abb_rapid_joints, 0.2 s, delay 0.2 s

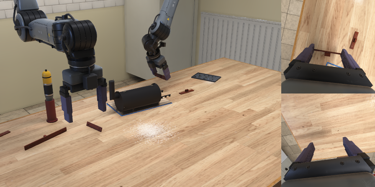R joints 22 2 4 77 1 -100 -5, 557 -283 266, 0 0 -100, 0 100 0, 94. L joints 28 62 -112 101 -30 -58 33, 78 446 85, -6 44 -90, 100 4 -5, 88. Torso joints 664. Base. Camera 1274 -682 647, -71 59 -38, 64 77 -1
T_ROB_R: MoveAbsJ [22.2,1.7,3.5,77.5,1.1,-99.7,-5.0], vmax, fine, tool0;
T_ROB_R: g_MoveTo 94.0;
T_ROB_L: MoveAbsJ [28.0,61.9,-111.8,100.6,-30.5,-57.7,32.7], vmax, fine, tool0;
T_ROB_L: g_MoveTo 88.0;
Set_torso [663.9];
Set_base [0.0,0.0,0.0];

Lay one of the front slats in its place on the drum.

T_ROB_L: MoveAbsJ [35.7,71.1,-113.8,102.9,-17.7,-26.7,12.9], vmax, fine, tool0;
T_ROB_L: g_MoveTo 78.1;
